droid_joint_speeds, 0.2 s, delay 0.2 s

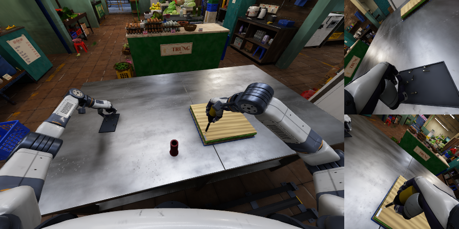R joints 43 51 -35 130 51 -88 42, 484 -186 190, 1 5 -100, 97 26 3, 27, tips 16 24 124, 24 65 125, 6 67 125, -10 43 56, -22 42 51. L joints 54 41 -36 41 89 -76 -78, 642 416 16, 0 -1 -100, -49 87 -1, 3, tips 17 -34 107, 18 -60 108, 6 -43 74, -10 -40 66, -22 -39 60. Torso joints 647. Base. Head 0 48. Camera 129 0 597, 67 0 -74, 0 -100 0

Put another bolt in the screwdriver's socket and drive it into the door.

[0.00, 0.00, 0.00, -0.01, 0.00, 0.01, -0.01, 0.88, 0.000, 0.000, 0.000, 0.000, 0.000, 0.000, 0.000, 0.000, 0.000, 0.000, 0.000, 0.000, 0.000, 0.000, 0.000, 0.03, -0.05, 0.00, -0.13, -0.01, 0.00, -0.10, 0.96, 0.000, 0.000, 0.000, 0.000, 0.000, 0.000, 0.000, 0.000, 0.000, 0.000, 0.000, 0.000, 0.000, 0.000, 0.000, 0.000, 0.000, 0.000, 0.00, 0.00, 0.00]
